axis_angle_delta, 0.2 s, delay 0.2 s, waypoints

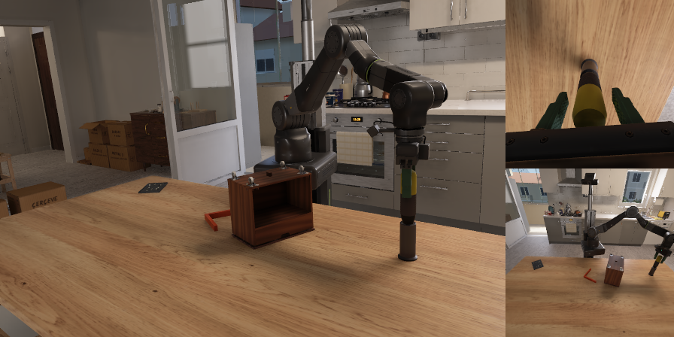R 537 500 185, 0 0 -100, -100 0 0, 62. Base. Camera 1608 633 503, -86 -45 -23, -45 89 -7

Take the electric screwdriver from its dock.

position: 0.1 -0.1 -1.2; rotation: 0.77 -0.61 0.18 0.1
base: 0.0 0.0 0.0
